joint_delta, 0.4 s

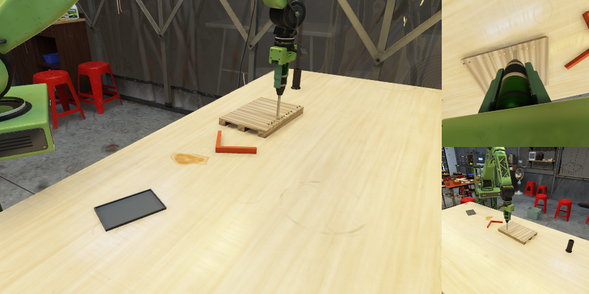R joints 0 48 94 0 38 -118, 922 2 160, -1 0 -100, -88 -47 1, 37. Torso joints 688. Base. Camera 241 -951 506, 38 81 -45, 90 -43 0

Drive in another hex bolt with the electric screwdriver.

R499502501500496501463 B500500500
